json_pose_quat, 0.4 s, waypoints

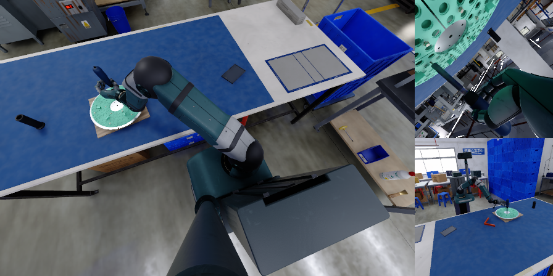R 658 468 158, 100 6 0, -6 100 -1, 24, tips 16 29 123, 21 68 125, 4 68 125. Base. Camera -7 155 715, 34 -12 -93, -33 -95 0
{"arm": {"position": [0.658, 0.468, 0.158], "rotation": [0.707, -0.026, 0.707, 0.019], "gripper": 0.024, "thumb": [0.016, 0.029, 0.123], "index": [0.021, 0.068, 0.125], "middle": [0.004, 0.068, 0.125]}, "base": [0.000, 0.000, 0.000]}

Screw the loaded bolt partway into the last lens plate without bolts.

{"arm": {"position": [0.658, 0.468, 0.154], "rotation": [0.706, -0.025, 0.707, 0.018], "gripper": 0.009, "thumb": [0.018, 0.054, 0.114], "index": [0.021, 0.048, 0.119], "middle": [0.004, 0.060, 0.122]}}
